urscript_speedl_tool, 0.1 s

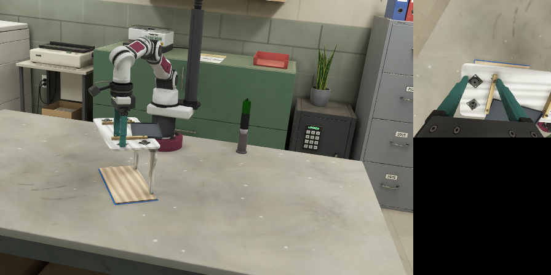R -224 465 1300, 0 100 1, -41 -1 91, 65. Camera 669, 3 32 95, 100 -9 0

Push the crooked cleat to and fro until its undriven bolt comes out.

speedl(in_tool([0.000, 0.000, 0.000, 0.00, 0.00, 0.00]), a=5)
rq_move(80)
